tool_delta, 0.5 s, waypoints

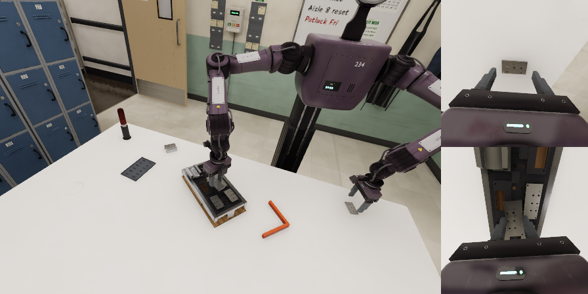R 35 641 589, 0 100 0, 77 0 64, 36. L 685 704 571, 0 100 0, 7 0 100, 78. Base. Camera 753, 5 61 79, 100 -9 0

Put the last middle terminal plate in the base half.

R537475522500501515465 L500500500500500500500 B500500500
